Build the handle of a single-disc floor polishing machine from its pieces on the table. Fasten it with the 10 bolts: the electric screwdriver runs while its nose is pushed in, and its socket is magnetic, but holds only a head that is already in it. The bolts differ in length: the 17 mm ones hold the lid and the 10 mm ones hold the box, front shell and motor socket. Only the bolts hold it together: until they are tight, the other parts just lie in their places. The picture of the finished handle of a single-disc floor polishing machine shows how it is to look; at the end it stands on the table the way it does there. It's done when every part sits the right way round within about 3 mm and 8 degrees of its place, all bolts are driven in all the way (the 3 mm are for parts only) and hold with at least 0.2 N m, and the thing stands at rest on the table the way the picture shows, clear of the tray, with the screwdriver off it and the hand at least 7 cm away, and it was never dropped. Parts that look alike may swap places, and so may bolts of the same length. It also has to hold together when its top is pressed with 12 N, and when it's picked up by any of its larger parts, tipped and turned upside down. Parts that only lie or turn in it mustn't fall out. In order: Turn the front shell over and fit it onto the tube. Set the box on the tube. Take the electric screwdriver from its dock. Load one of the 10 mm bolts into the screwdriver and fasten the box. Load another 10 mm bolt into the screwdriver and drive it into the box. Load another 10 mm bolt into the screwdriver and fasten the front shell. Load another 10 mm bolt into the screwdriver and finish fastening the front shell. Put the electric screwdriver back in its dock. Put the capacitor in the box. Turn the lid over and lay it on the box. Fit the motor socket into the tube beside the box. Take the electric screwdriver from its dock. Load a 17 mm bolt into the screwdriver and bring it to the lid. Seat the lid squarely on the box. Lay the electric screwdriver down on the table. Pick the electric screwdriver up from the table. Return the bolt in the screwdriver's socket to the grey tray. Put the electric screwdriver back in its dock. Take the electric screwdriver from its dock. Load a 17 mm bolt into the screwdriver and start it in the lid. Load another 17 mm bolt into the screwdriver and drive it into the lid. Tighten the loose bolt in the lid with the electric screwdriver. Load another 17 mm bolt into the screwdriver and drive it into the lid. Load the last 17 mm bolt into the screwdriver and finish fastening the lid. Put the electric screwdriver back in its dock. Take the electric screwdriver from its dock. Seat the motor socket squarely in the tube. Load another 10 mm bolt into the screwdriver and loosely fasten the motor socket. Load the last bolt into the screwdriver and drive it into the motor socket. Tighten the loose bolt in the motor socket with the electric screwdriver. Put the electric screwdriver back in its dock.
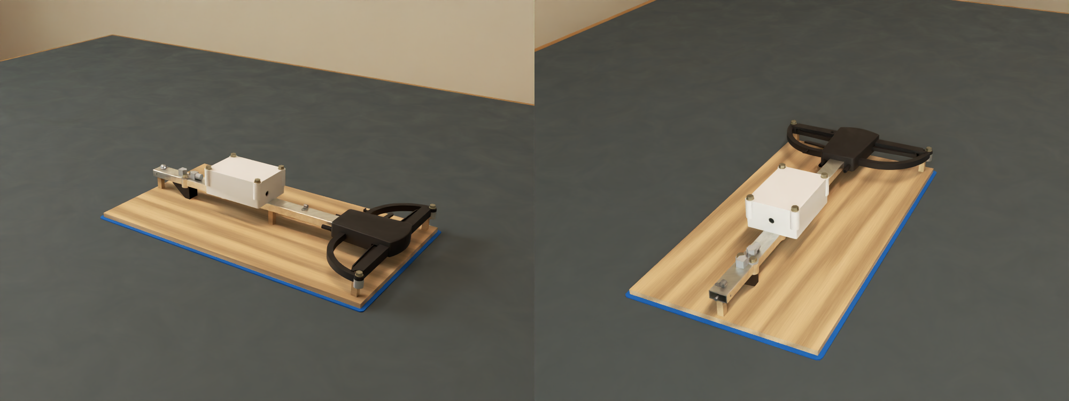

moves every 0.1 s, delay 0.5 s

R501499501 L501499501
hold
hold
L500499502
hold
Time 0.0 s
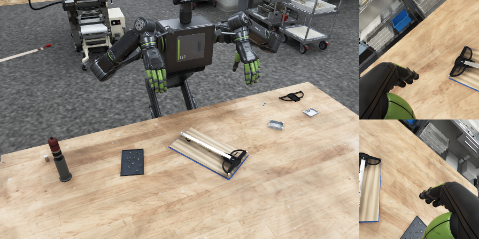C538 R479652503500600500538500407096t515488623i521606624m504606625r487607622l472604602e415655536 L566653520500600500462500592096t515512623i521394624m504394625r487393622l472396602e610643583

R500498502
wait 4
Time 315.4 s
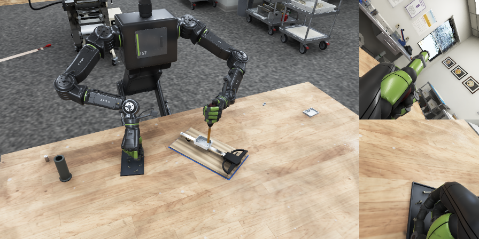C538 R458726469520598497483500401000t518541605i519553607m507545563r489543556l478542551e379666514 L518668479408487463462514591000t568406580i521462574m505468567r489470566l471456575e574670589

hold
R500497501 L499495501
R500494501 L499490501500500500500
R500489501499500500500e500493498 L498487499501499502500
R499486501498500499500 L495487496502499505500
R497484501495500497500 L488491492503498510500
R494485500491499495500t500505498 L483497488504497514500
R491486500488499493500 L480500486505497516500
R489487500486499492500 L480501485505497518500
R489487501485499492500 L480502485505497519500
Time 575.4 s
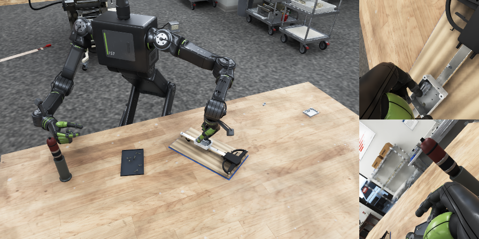C538 R396694475600500502502500400016t515525625i515569625m507543574r490540566l479539560e347701574 L526713484449586500439464429020t515479624i515431625m506457574r490460566l479461559e550655539

hold
hold
Li499493501
hold
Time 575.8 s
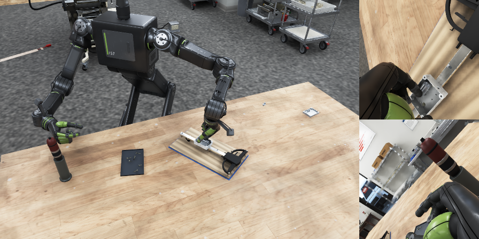C538 R396694475600500502502500400016t515525625i515569625m507543574r490540566l479539560e347701574 L526713484449586500439464429020t515479624i515430625m506456574r490460566l479461559e550655539

hold
Li500493501
Li500492501
hold
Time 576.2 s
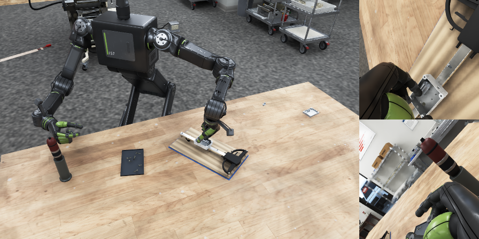C538 R396694475600500502502500400016t515525625i515569625m507543574r490540566l479539560e347701574 L526713484449586500439464429021t515479624i515430625m506456574r490460566l479461559e550655539

hold
hold
hold
Li499492502
Li499491502
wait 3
Li499490500
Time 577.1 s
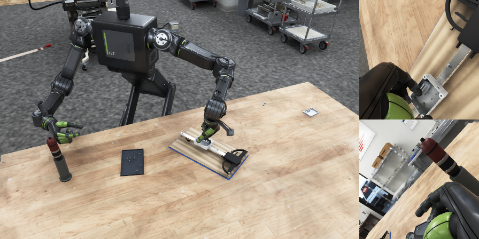C538 R396694475600500502502500400016t515525625i515569625m507543574r490540566l479539560e347701574 L526713484449586500439464429021t515479624i515429625m506456574r490460566l479461559e550655539

hold
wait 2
Li499490500
hold
hold
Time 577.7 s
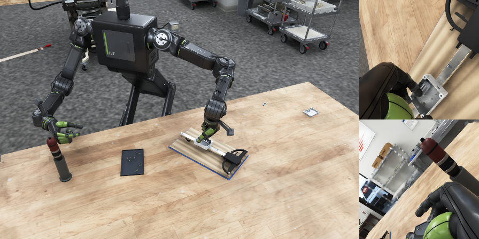C538 R396694475600500502502500400016t515525625i515569625m507543574r490540566l479539560e347701574 L526712484449586500439464429021t515479624i515429626m506456574r490460566l479461559e550655539

hold
Li500490501
hold
hold
hold
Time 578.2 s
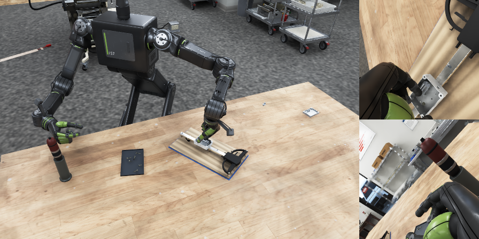C538 R396694475600500502502500400016t515525625i515569625m507543574r490540566l479539560e347701574 L526713484449586500439464429021t515479624i515428625m506456574r490460566l479461559e550655539

hold
hold
hold
Li499490502
hold
hold
Li499489501
hold
Li499489500
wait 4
Li499489500
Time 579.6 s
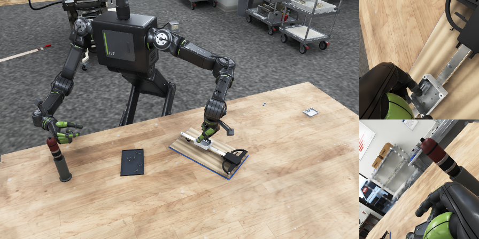C538 R396694475600500502502500400016t515525625i515569625m507543574r490540566l479539560e347701574 L526712484449586500439464429021t515479624i515429626m506456574r490460566l479461559e550655539

hold
Li499489501
Li499489501
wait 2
Li499489501
hold
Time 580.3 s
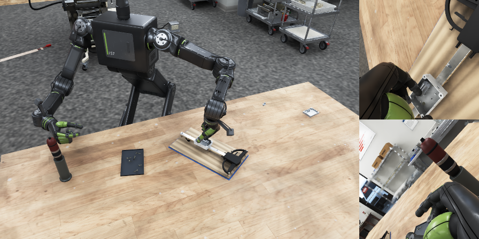C538 R396694475600500502502500400016t515525625i515569625m507543574r490540566l479539560e347701574 L526712484449586500439464429021t515478624i515428625m506456574r490460566l479461559e550655539

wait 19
Li500489502
hold
Li500489501
hold
hold
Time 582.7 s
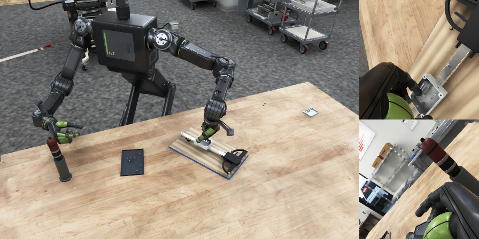C538 R396694475600500502502500400016t515525625i515569625m507543574r490540566l479539560e347701574 L526712484449586500439464429021t515478624i515428625m506456574r490460566l479461559e550655539

hold
Li499489500
hold
hold
Li499489501
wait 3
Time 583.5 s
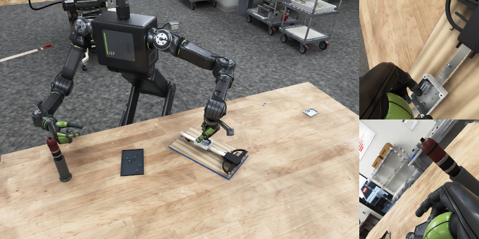C538 R396694475600500502502500400016t515525625i515569625m507543574r490540566l479539560e347701574 L526712484449586500439464429021t515478624i515428626m506456574r490460566l479461559e550655539

hold
hold
hold
hold
hold
hold
hold
hold
hold
Li499489500
hold
hold
hold
Li499489501
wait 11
Li499489502
hold
hold
hold
hold
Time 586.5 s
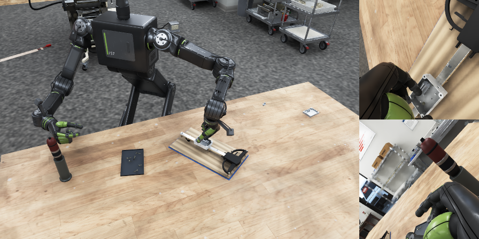C538 R396694475600500502502500400016t515525625i515569625m507543574r490540566l479539560e347701574 L526712484449586500439464429021t515478624i515428625m506456574r490460566l479461559e550655539

Li500489500
hold
hold
hold
hold
Li499488500
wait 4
Li499489501
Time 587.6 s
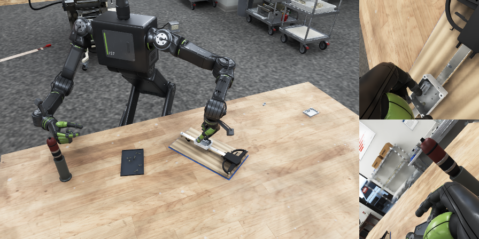C538 R396694475600500502502500400016t515525625i515569625m507543574r490540566l479539560e347701574 L526712484449586500439464429021t515478624i515428625m506456574r490460566l479461559e550655539

hold
hold
hold
hold
hold
hold
hold
Li499490501
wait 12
Li500490501
hold
hold
hold
hold
hold
hold
Li499490501
hold
hold
L500501502
hold
L500501501
L499500501
L499499501
L500497501
L500496501
L500495502
L499495501i500498500
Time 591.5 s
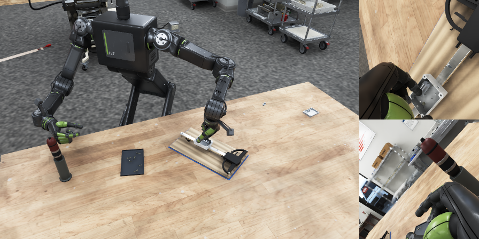C538 R396694475600500502502500400016t515525625i515569625m507543574r490540566l479539560e347701574 L526712483449586500439464429022t515478624i515428626m506456574r490460566l479461559e549656539

L499496501i501507499
Li501509499
hold
hold
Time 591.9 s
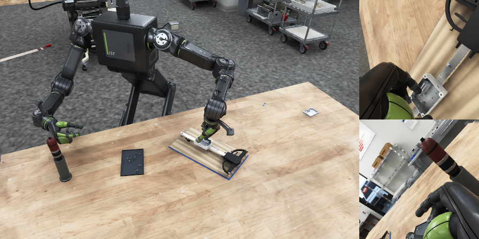C538 R396694475600500502502500400016t515525625i515569625m507543574r490540566l479539560e347701574 L526711483449586500439464429025t515478624i514420626m506456574r490460566l479461559e550655539

hold
hold
hold
hold
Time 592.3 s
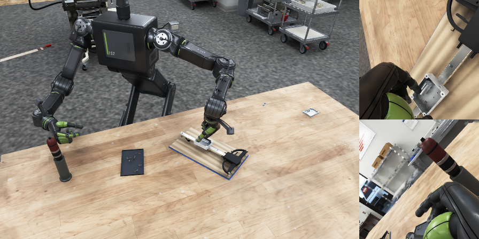C538 R396694475600500502502500400016t515525625i515569625m507543574r490540566l479539560e347701574 L526711483449586500439464429022t515479624i515426625m506456574r490460566l479461559e550655539

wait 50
L500501503
L501503503
L501503502
L500502502
hold
hold
hold
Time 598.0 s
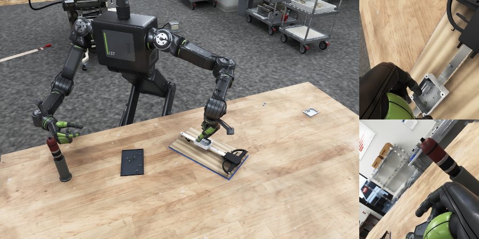C538 R396694475600500502502500400016t515525625i515569625m507543574r490540566l479539560e347701574 L526712484449586500439464429022t515479624i515428625m506456574r490460566l479461559e550655539

L499500500i499499500
hold
hold
L499499501i500498501
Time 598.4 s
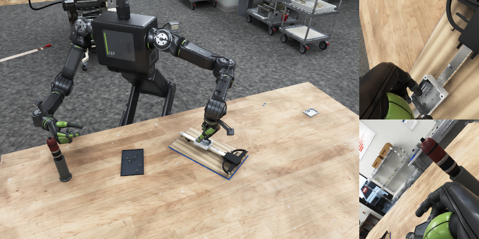C538 R396694475600500502502500400016t515525625i515569625m507543574r490540566l479539560e347701574 L526712484449586500439464429021t515479624i515429625m506456574r490460566l479461559e550655540

hold
hold
L499499501i500497500
hold
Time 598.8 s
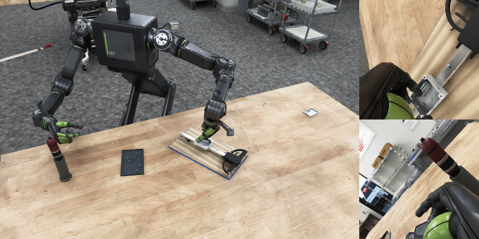C538 R396694475600500502502500400016t515525625i515569625m507543574r490540566l479539560e347701574 L526713484449586500439464429021t515479624i515429625m506456574r490460566l479461559e550656539

hold
hold
Li499497501
hold
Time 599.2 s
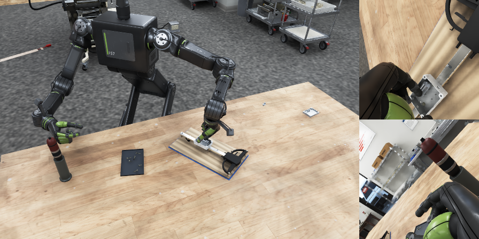C538 R396694475600500502502500400016t515525625i515569625m507543574r490540566l479539560e347701574 L526713484449586500439464429021t515479624i515429626m506456574r490460566l479461559e550656539

hold
Li500496500
hold
hold
hold
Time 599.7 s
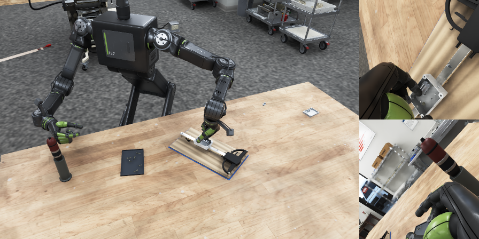C538 R396694475600500502502500400016t515525625i515569625m507543574r490540566l479539560e347701574 L526713484449586500439464429021t515479624i515429625m506456574r490460566l479461559e550656539

hold
hold
hold
hold
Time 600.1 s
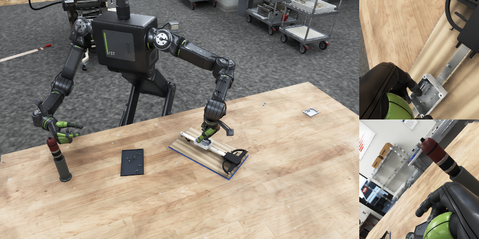C538 R396694475600500502502500400016t515525625i515569625m507543574r490540566l479539560e347701574 L526713484449586500439464429021t515479624i515429625m506456574r490460566l479461559e550656539

hold
Li499496501
Li499495501
hold
hold
Li500495500
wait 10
Li499495501
hold
hold
Li500494501
hold
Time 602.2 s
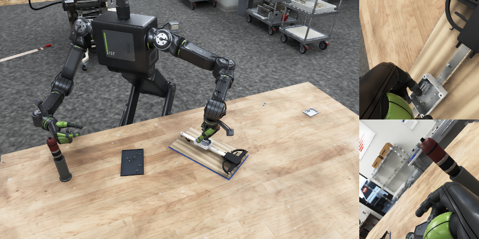C538 R396694475600500502502500400016t515525625i515569625m507543574r490540566l479539560e347701574 L526712484449586500439464429021t515479624i515429625m506456574r490460566l479461559e550656539

hold
hold
hold
Li499494500
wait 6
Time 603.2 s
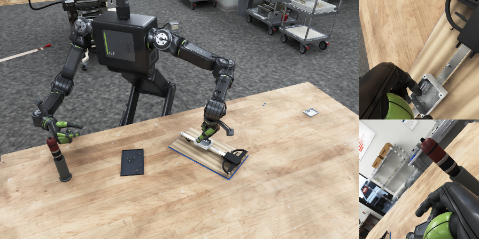C538 R396694475600500502502500400016t515525625i515569625m507543574r490540566l479539560e347701574 L526712484449586500439464429021t515479624i515428625m506456574r490460566l479461559e550656539

hold
hold
hold
hold
Li500494501
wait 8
L500499501
L499498501
L499497500i499494500
L499496500
L499494501
L499493501i500498500
L500492501i500504500
Li501505500
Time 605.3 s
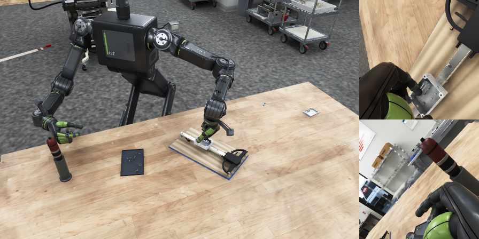C538 R396694475600500502502500400016t515525625i515569625m507543574r490540566l479539560e347701574 L526712483449586500439465429022t515479624i515426626m506456574r490460566l479461559e549656539

L499497501
Li500503500
hold
Li500501500
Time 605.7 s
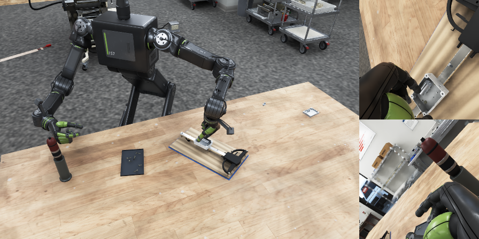C538 R396694475600500502502500400016t515525625i515569625m507543574r490540566l479539560e347701574 L526710483449586500439464429024t515479624i514423626m506456574r490460566l479461559e550655539

hold
hold
hold
hold
hold
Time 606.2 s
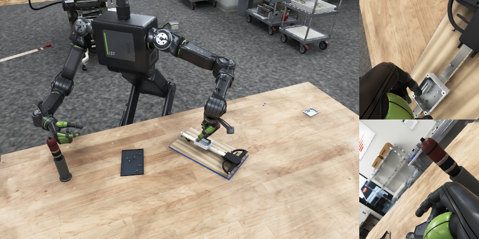C538 R396694475600500502502500400016t515525625i515569625m507543574r490540566l479539560e347701574 L526710483449586500439464429021t515479624i515428626m506456574r490460566l479461559e550655539

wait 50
L498496500
L494492498500502500500e498498495
L492485496499503500500
L492476496499503499500e498486492
L495472498500502499500e500477494
L501472501500500500500e502475499
Re502499499 L505475504500498501500e504478503
L507479505500497501500
L507485506500497501500e504489505
